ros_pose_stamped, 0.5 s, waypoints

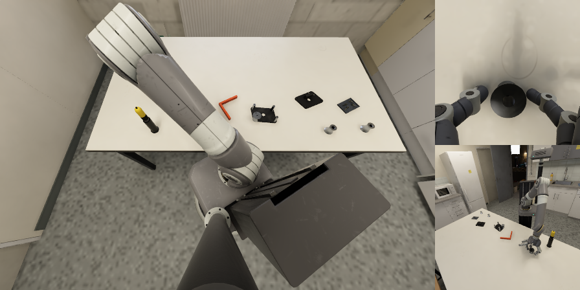R 622 63 26, 13 -13 -98, -51 -86 4, 61, tips 0 -43 176, 30 122 159, 0 41 178, -30 124 157. Base. Head -30 68. Camera -11 128 764, 32 -19 -93, -50 -87 0
pose: {position: {x: 0.6217, y: 0.0633, z: 0.0262}, orientation: {x: 0.961, y: -0.261, z: 0.081, w: 0.045}}
gripper: {position: 0.0613}
thumb: {thumb_x: 0.0000, thumb_y: -0.0433, thumb_z: 0.1755}
index: {index_x: 0.0303, index_y: 0.1220, index_z: 0.1594}
middle: {middle_x: 0.0000, middle_y: 0.0413, middle_z: 0.1782}
ring: {ring_x: -0.0303, ring_y: 0.1242, ring_z: 0.1572}
base: {forward: 0.0000, left: 0.0000, turn_left: 0.000}
head: {pan: -0.524, tilt: 1.188}

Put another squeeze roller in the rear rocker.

pose: {position: {x: 0.6217, y: 0.0634, z: 0.0263}, orientation: {x: 0.961, y: -0.261, z: 0.081, w: 0.045}}
gripper: {position: 0.0450}
thumb: {thumb_x: 0.0000, thumb_y: -0.0347, thumb_z: 0.1756}
index: {index_x: 0.0303, index_y: 0.1247, index_z: 0.1567}
middle: {middle_x: 0.0000, middle_y: 0.0323, middle_z: 0.1783}
ring: {ring_x: -0.0303, ring_y: 0.1239, ring_z: 0.1573}
